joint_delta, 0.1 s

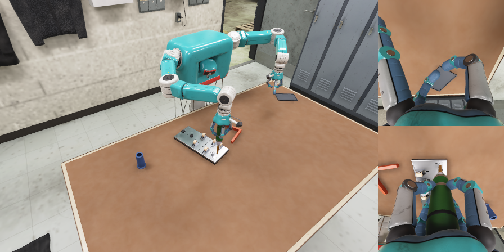R joints 78 55 -60 68 -94 99 -27, 569 -357 200, -2 -4 -100, -58 -81 4, 28, tips 0 -21 122, 22 0 122, 0 20 123, -19 0 122. L joints 71 76 -71 114 -89 81 -90, 421 329 139, -1 0 -100, -80 -60 0, 10, tips 0 12 111, 96 0 109, 0 -11 111, -96 0 109. Torso joints 409. Base. Camera 1071 -954 895, -60 48 -65, 63 78 0

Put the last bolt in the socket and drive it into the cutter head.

R488499498505495487503485t500529481i457503462m500456460r541503462 L500501500501500500500501t500500500i500500501m500500500r500500500 B500500500
